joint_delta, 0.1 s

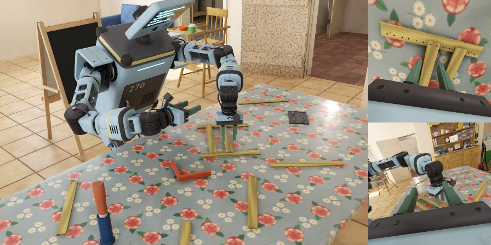R joints 98 47 -63 79 -21 63 -82, 591 -152 270, 0 100 0, 100 0 0, 58. L joints 124 8 -110 62 -78 75 9, 614 52 58, 1 0 -100, -69 -73 -1, 37. Torso joints 356. Base. Camera 1505 -1066 810, -65 62 -43, 70 71 -4

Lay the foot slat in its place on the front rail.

L509502505503504509500500 B500500500
